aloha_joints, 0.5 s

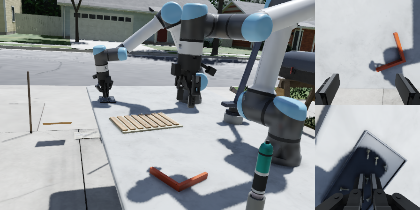R joints -16 27 104 123 98 -137, 620 -476 40, -17 -11 -98, -83 -52 20, 10. L joints -16 -11 117 106 90 -15, 480 399 231, 0 0 -100, -1 100 0, 85. Camera 846 1185 443, -31 -91 -26, -95 31 7
[-0.274, -0.185, 2.040, 1.858, 1.571, -0.267, 1.00, -0.278, 0.464, 1.812, 2.141, 1.714, -2.394, 0.12]

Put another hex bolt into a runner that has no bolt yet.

[-0.275, -0.185, 2.040, 1.858, 1.571, -0.267, 1.00, -0.280, 0.476, 1.820, 2.162, 1.714, -2.395, 0.12]
